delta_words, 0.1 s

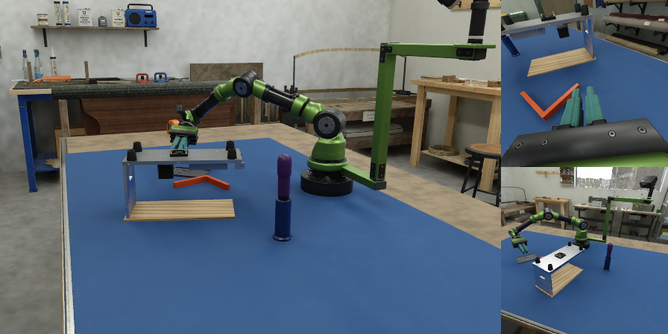R -251 375 1528, -14 37 -92, -99 -6 13, 11. Camera 473, 0 27 96, 100 -1 0

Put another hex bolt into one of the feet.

R left 10 down 20 away 43 tipaway 4 cw 5 tipleft 1
